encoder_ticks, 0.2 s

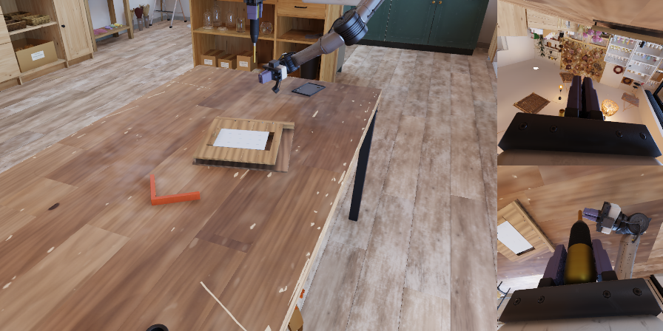R joints 87 57 -84 124 -89 95 -21, 427 -243 359, 0 0 -100, -100 4 0, 36. L joints 60 -15 -130 79 -21 -85 -57, 410 -213 106, 90 -41 -15, 42 91 -1, 3. Torso joints 418. Base. Camera 1952 327 650, -80 -31 -51, -36 93 0
3040,2692,1096,3457,1032,3126,1814,36,2725,1876,567,2950,1807,1085,1394,3,418,0,0,2048

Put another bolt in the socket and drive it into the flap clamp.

3021,2695,1085,3460,1008,3109,1818,0,2684,1869,587,2867,1695,1160,1399,5,420,0,0,2048
